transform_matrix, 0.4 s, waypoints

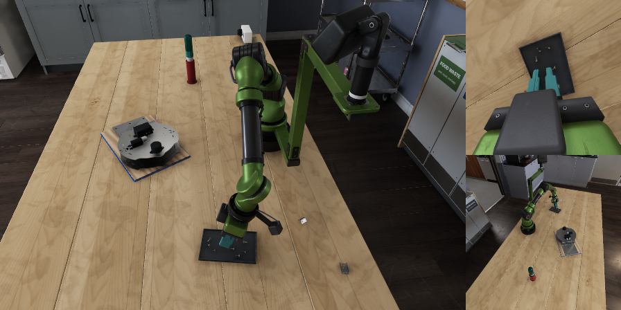R 203 459 48, 27 -10 -96, -34 -94 0, 13. Camera 250 957 765, -9 -75 -65, -99 13 0
matrix: 0.902 -0.341 0.266 0.203 -0.327 -0.940 -0.098 0.459 0.283 0.001 -0.959 0.048; gripper: 0.013

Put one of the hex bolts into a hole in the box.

matrix: 0.861 -0.426 0.277 0.193 -0.404 -0.905 -0.135 0.461 0.308 0.004 -0.951 0.043
